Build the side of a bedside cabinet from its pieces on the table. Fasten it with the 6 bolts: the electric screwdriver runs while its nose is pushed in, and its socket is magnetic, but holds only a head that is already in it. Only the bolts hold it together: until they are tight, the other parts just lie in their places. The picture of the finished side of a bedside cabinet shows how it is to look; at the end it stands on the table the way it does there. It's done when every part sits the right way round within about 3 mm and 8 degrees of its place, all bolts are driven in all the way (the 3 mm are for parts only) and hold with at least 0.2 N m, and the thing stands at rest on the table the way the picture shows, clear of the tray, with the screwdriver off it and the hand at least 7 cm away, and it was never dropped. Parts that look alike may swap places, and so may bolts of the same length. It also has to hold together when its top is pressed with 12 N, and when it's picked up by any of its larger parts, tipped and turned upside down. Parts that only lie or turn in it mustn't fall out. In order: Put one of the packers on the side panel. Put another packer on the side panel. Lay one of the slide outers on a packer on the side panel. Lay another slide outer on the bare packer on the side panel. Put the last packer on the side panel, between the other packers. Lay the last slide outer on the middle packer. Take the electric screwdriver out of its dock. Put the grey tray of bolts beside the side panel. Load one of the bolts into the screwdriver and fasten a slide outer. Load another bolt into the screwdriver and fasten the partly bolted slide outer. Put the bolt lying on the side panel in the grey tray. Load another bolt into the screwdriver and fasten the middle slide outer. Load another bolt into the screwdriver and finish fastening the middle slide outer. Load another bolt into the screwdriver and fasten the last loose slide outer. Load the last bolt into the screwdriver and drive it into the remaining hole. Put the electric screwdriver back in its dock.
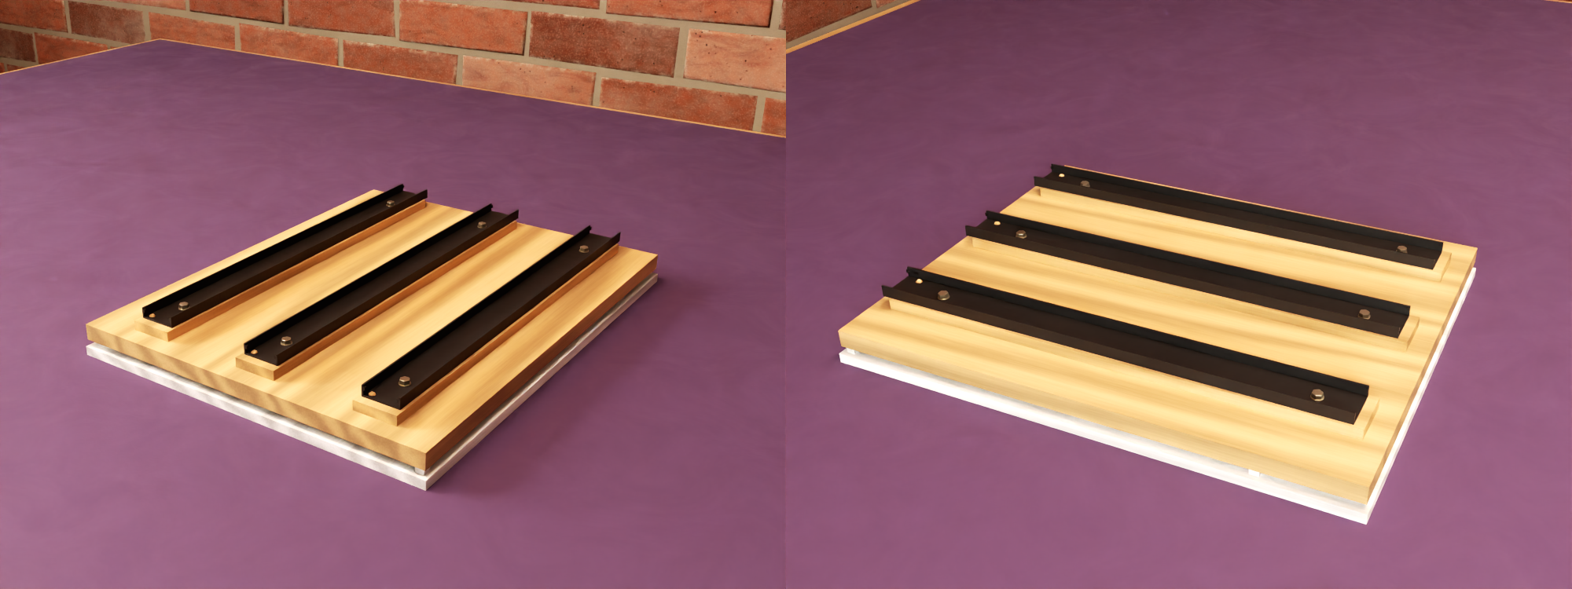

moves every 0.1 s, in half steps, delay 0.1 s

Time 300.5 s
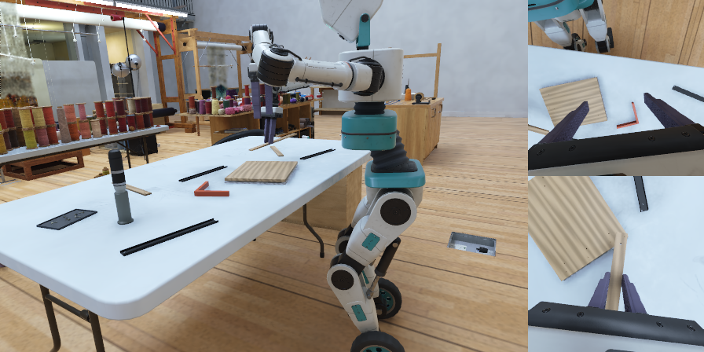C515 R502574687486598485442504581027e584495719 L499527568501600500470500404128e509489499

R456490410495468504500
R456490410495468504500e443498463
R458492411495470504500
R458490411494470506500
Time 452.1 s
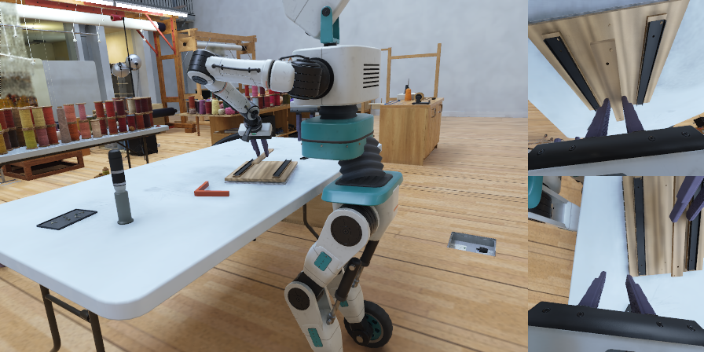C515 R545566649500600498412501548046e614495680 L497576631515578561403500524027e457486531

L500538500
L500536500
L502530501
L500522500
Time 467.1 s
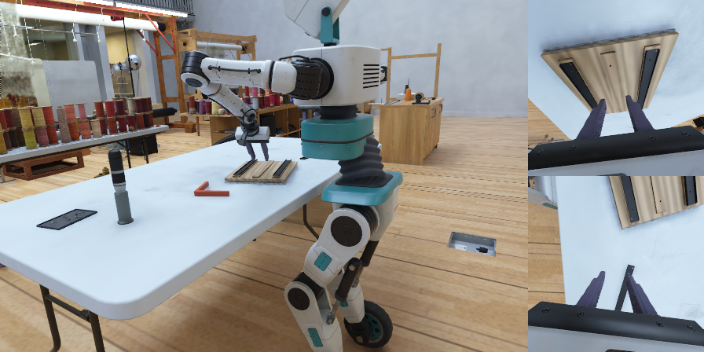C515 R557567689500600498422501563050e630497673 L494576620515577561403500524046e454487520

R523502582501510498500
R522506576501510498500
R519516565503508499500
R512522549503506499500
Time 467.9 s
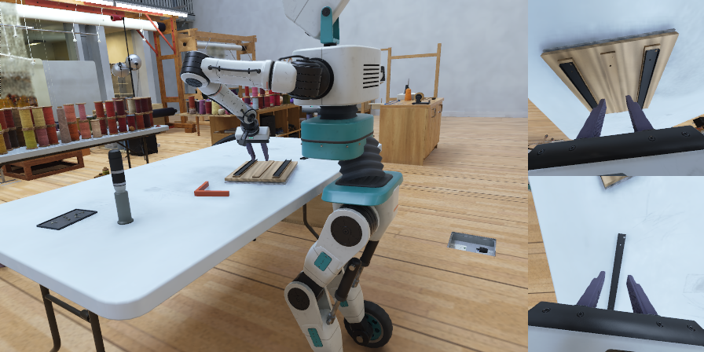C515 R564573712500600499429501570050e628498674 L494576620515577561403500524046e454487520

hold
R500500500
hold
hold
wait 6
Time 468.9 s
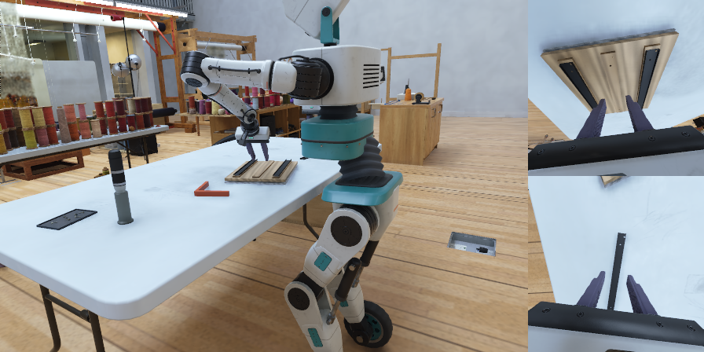C515 R564575712500600499429501570050e628498674 L494576620515577561403500524046e454487520

R500502500500500500496
R500508500
R497514501
R497526501500500500506
R498536499
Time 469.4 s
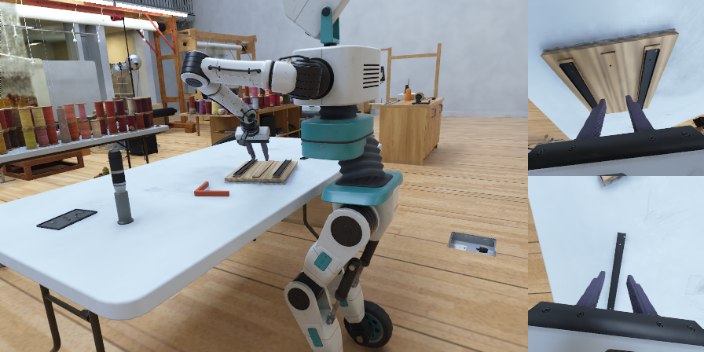C515 R563577712500600499429501570047e627498675 L494576620515577561403500524046e454487520

R500546500499500502500
R499550502
R499548502
R498542499
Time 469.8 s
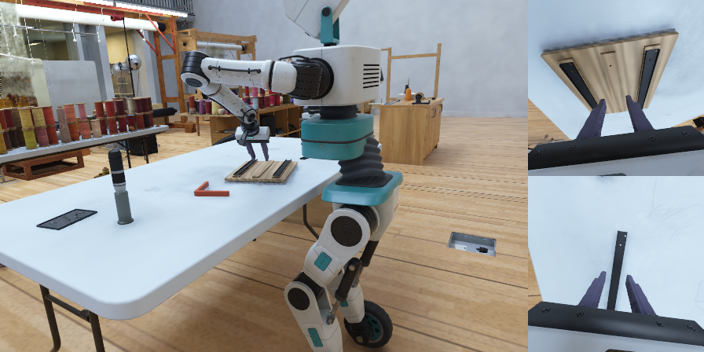C515 R563587712500600499429501570046e626499676 L494576620515577561403500524046e454487520

R498534499
R500530500
R500524500
R500518500
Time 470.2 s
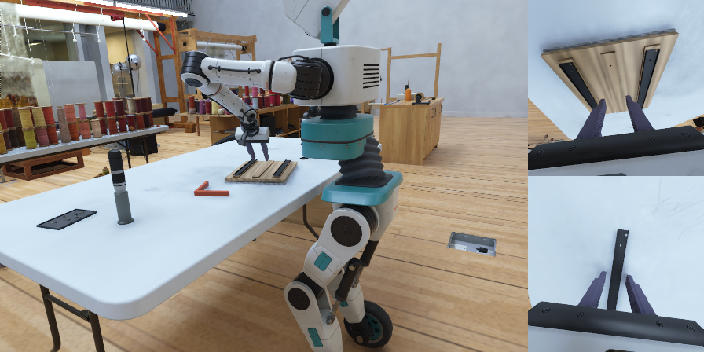C515 R563595712500600499429501570046e624500676 L494576620515577561403500524046e454487520

R499510502
R499506502
R500504500
hold
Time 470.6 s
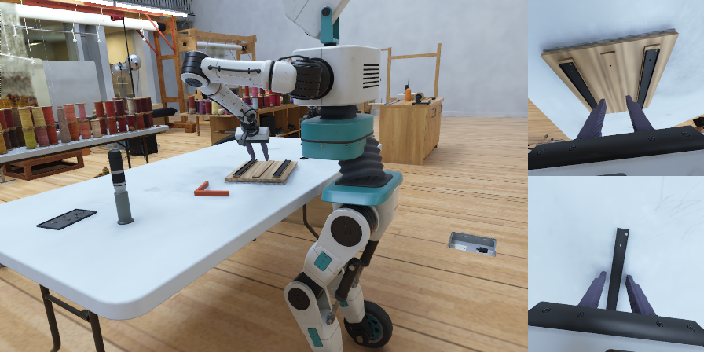C515 R563597712500600499429501570046e623501677 L494576620515577561403500524046e454487520

hold
R500500500500500500466
hold
hold
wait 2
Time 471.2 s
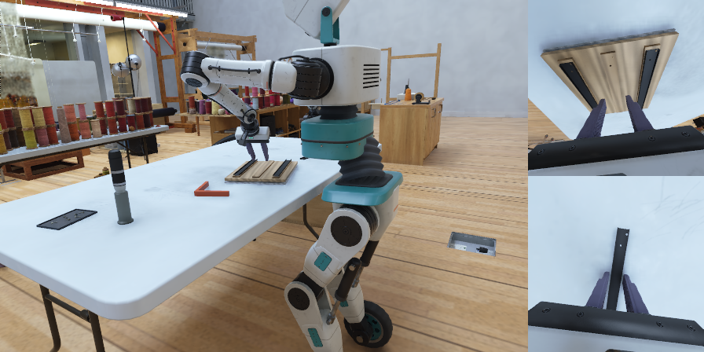C515 R563597712500600499429501570024e623501677 L494576620515577561403500524046e454487520

hold
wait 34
R500494500 L501496491
R501488498 L499492478
R501476498 L499486460
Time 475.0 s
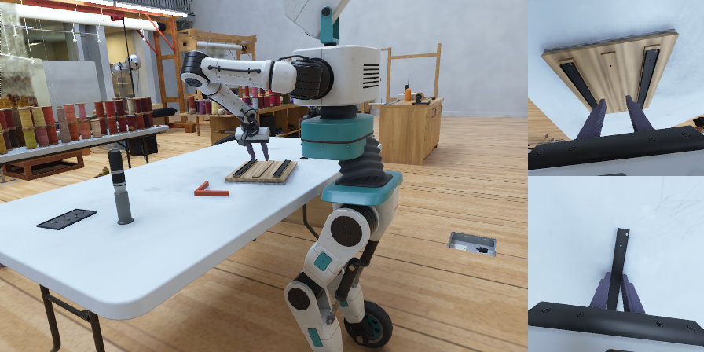C515 R563597712500600499429501570024e623501677 L495576619515578561403500524046e453486520

R498464499 L501482440
R492458490500510500500 L502476424
R485458479500522500500 L502474412
R472464465500536500500 L503472406
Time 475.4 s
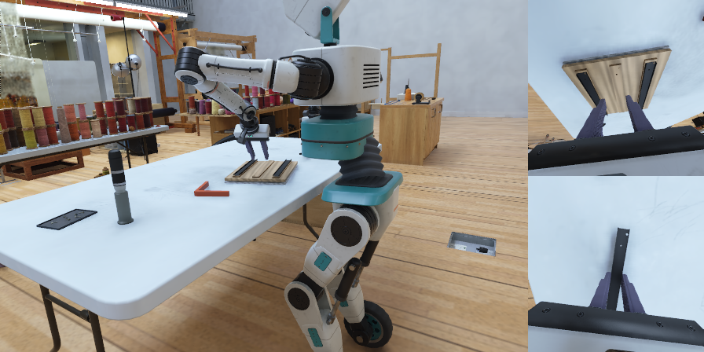C515 R562590711499600499431500573024e625500676 L494572607515577562403499524046e452484507

R460472450498550499500 L502472408
R450476439498562499500 L501476417
R444478434498570499500 L501480428e528468423
R444480431500574500500 L502484447
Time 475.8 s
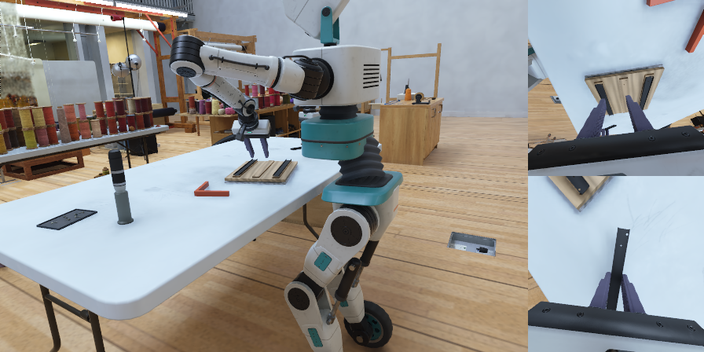C515 R554583701500600499462501593024e623499677 L495566587515577562403499524046e455479484

R446482430500574500500 L500490465e519490458
R445482429498574499500e458494515 L500496481
R442480430498574499500
R442482430500574500500
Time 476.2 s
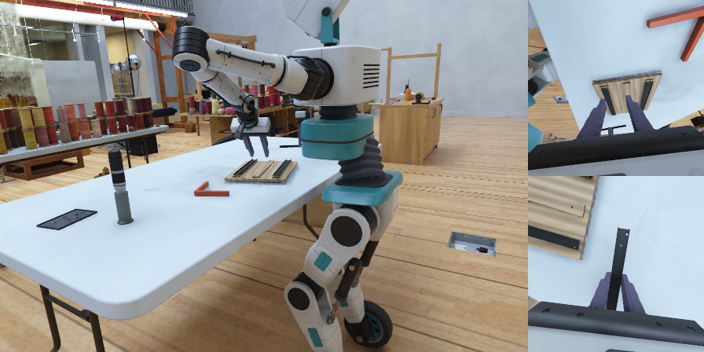C515 R542579685500600499518501598024e615499679 L495563578515577562403499524046e459476474

R445482429500576500500
R445480429500576500500e437496511
R445480429498574499500
R445480429498574499500 L500500500
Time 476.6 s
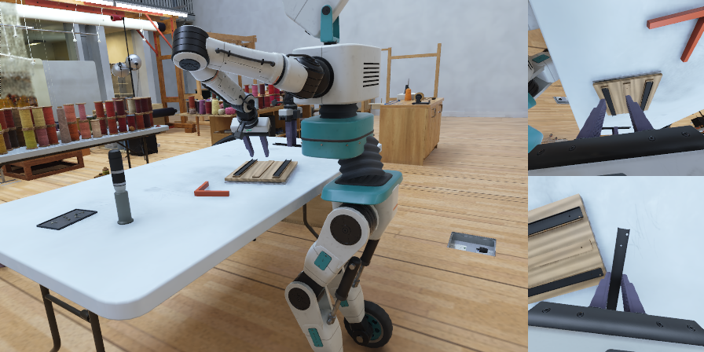C515 R529575670500600500569500573024e602499682 L495563578515577561403500524046e459476474

R444480431500574500500e426494502
R444482431500574500500
R445482429500574500500
R449488434500568500500
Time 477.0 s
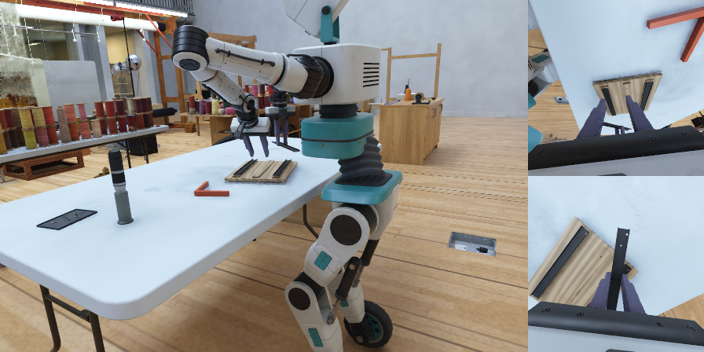C515 R517570654500600501597499525024e585498683 L495563578515578561403500524046e459476475

R457498444500558500500
R468508460499542502500e455500489
R480516476499528502500
R491516488498514499500
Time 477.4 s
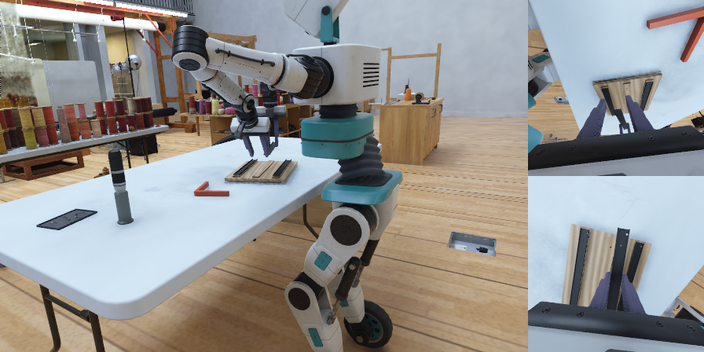C515 R507570642501600501598500481024e571498680 L495563578515578561403500524046e459476474

R496514495
R498510499499500502500
hold
hold
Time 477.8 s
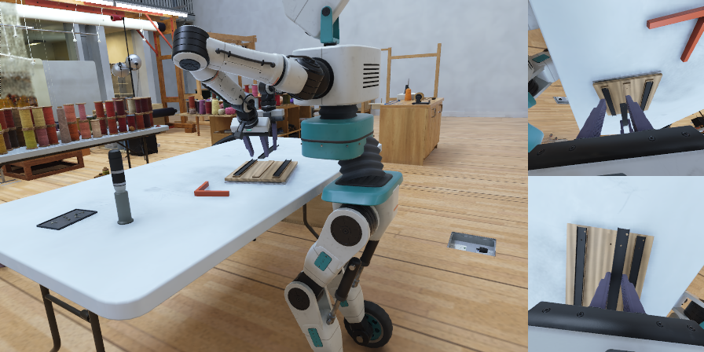C515 R505573640501600500597499475024e569500679 L495563578515577561403500524046e459476474

hold
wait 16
R500502500
R497506501
R495514501
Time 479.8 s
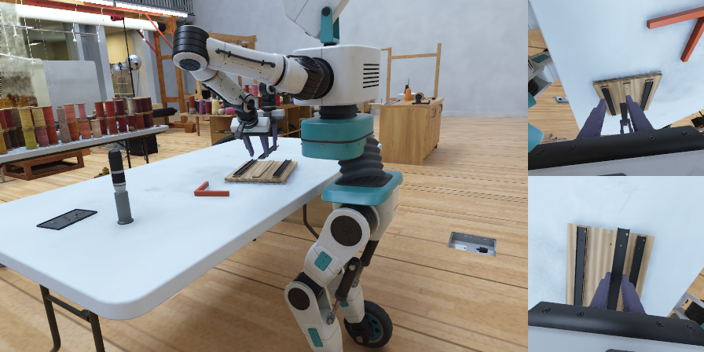C515 R506573640500600500597500475024e569500679 L495563578515577561403500524046e459476474

R489524503
R485534502
R482538503
R482538503
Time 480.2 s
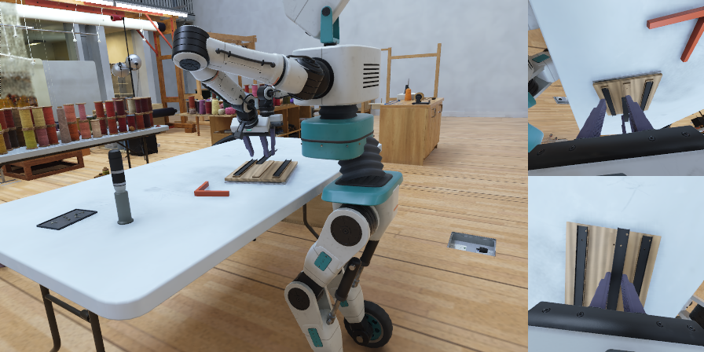C515 R503580641501600500597499475024e567502678 L495563578515577561403500524046e459476474

R485536502
R489532503
R493526500
R496518500
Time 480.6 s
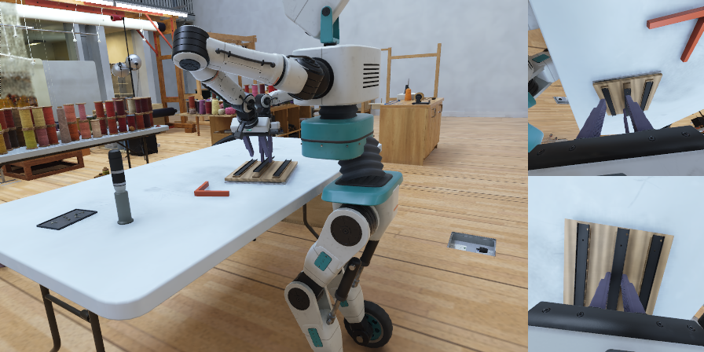C515 R500587642501600500597499475024e564506677 L495563578515577561403500524046e459476474

R497512501
R500508500
R500504500
hold
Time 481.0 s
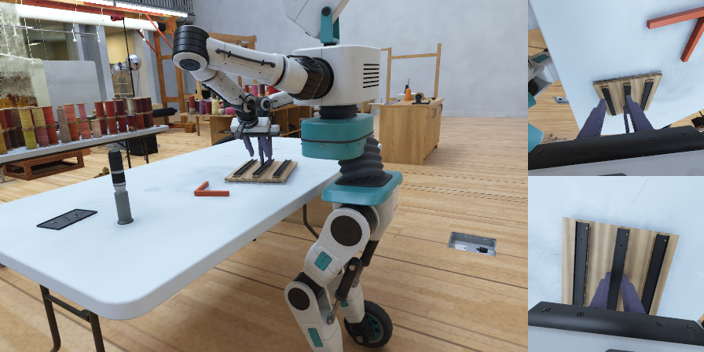C515 R499590642500600500597500475024e564508677 L495563578515577561403500524046e459476474

R498502499
hold
R503500499
R502500501500502500500
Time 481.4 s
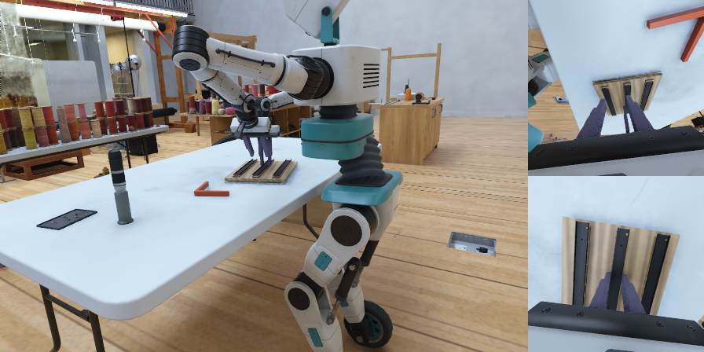C515 R499590641500600501597500475024e564508677 L495563578515577561403500524046e459476474

hold
R499500502500500500500
hold
R498500499
hold
R501502498
hold
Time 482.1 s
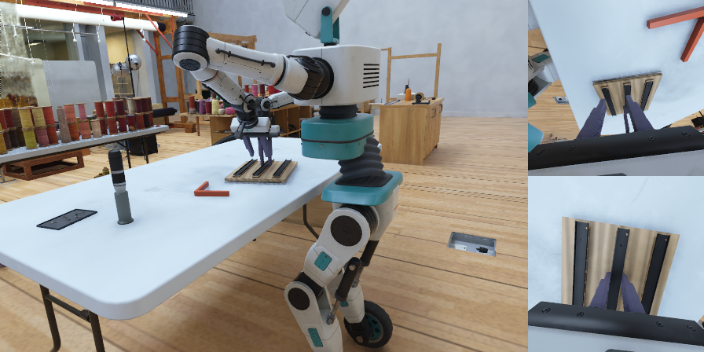C515 R499590641500600501597500475024e564508676 L495563578515577561403500524046e459476474

R500502500
R500504500
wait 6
R500506500500500500522
hold
hold
hold
hold
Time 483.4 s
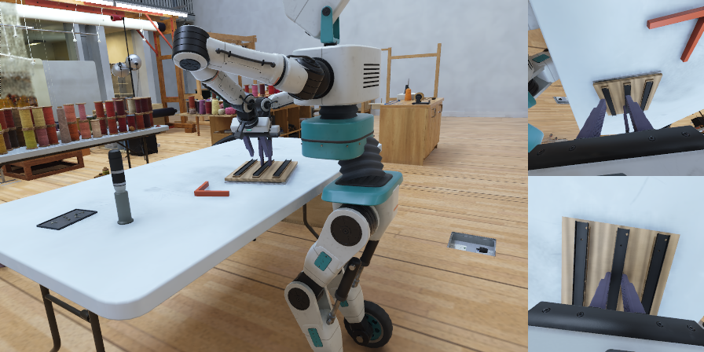C515 R499590641500600501597500475027e564508677 L495563578515577561403500524046e459476474

hold
R500496500
R499490502
R499480502
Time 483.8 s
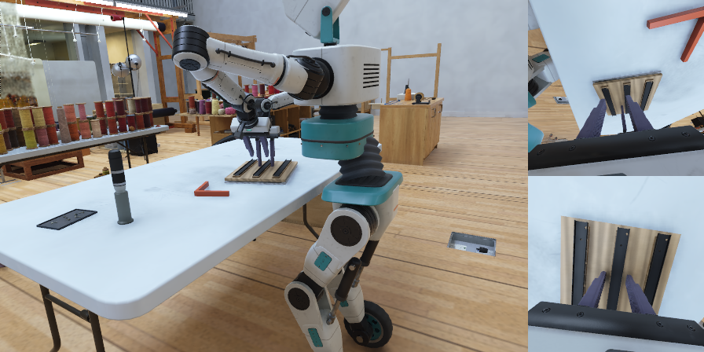C515 R499591641500600501597500475046e564508676 L495563578515577561403500524046e459476474

R500470500
R501460498
R501452498e501472503
R500452500
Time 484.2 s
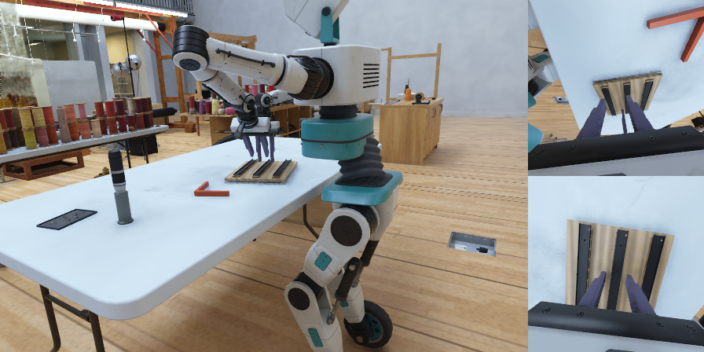C515 R499584641500600501597500475046e564506677 L495563578515577561403500524046e459476474

R502458501
R500468500
R500478500
R500488500
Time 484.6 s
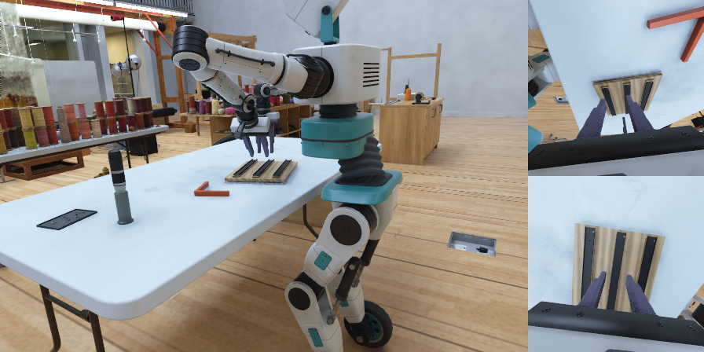C515 R499575642500600501597500475046e565501678 L495563578515577561403500524046e459476474

hold
hold
R500500500
hold
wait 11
